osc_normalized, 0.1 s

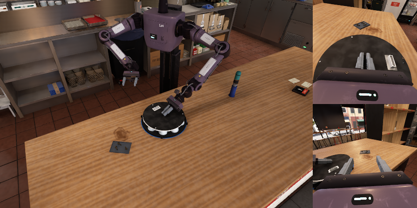R 544 6 171, 90 43 -10, 43 -90 0, 70. L 593 310 70, 80 -38 -46, -42 -91 1, 7. Base. Camera 1435 726 928, -67 -38 -64, -49 87 0

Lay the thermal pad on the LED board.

[0.000, 0.000, 0.000, 0.000, 0.000, 0.000, -0.27, -0.001, 0.000, -0.010, 0.000, 0.000, 0.000, 1.00, 0.000, 0.000, 0.000]
